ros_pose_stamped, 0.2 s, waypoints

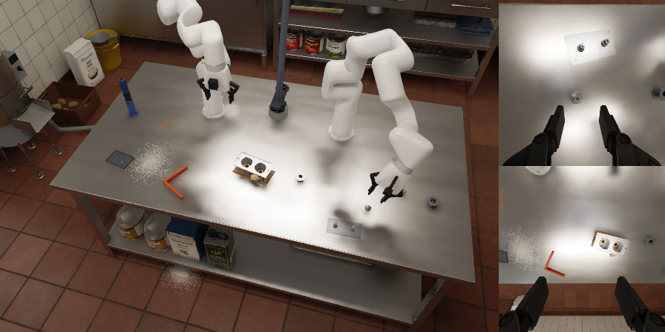R 358 -159 1124, 0 0 -100, 0 100 0, 89. L 484 520 872, 25 -39 -89, -25 -91 32, 50. Camera 1519 353 2156, -62 -22 -76, -28 96 -4
right_pose: {position: {x: 0.3582, y: -0.1586, z: 1.1245}, orientation: {x: 0.000, y: 1.000, z: 0.000, w: 0.001}}
right_gripper: {position: 0.0890}
left_pose: {position: {x: 0.4839, y: 0.5202, z: 0.8719}, orientation: {x: 0.966, y: -0.103, z: 0.148, w: 0.184}}
left_gripper: {position: 0.0498}

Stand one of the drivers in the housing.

right_pose: {position: {x: 0.3581, y: -0.1586, z: 1.1244}, orientation: {x: 0.000, y: 1.000, z: 0.001, w: 0.001}}
left_pose: {position: {x: 0.4918, y: 0.5122, z: 0.8747}, orientation: {x: 0.989, y: 0.011, z: 0.081, w: 0.125}}
